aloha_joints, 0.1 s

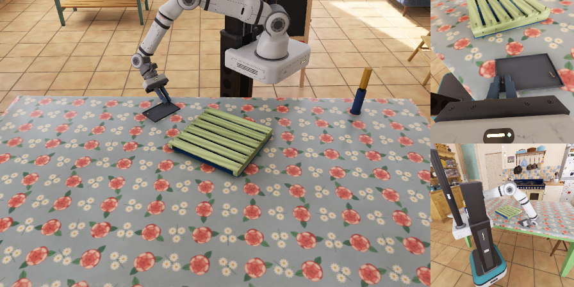R joints 131 67 79 40 76 27, -171 -475 781, 79 -2 -62, -4 -100 0, 12. Torso joints 518. Base. Camera 957 -1316 1672, -54 55 -64, 72 69 0
[2.282, 1.175, 1.380, 0.691, 1.330, 0.466, 0.11, 0.518, 0.000, 0.000, 0.000]

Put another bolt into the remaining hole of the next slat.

[2.279, 1.175, 1.376, 0.692, 1.331, 0.470, 0.11, 0.517, 0.000, 0.000, 0.001]
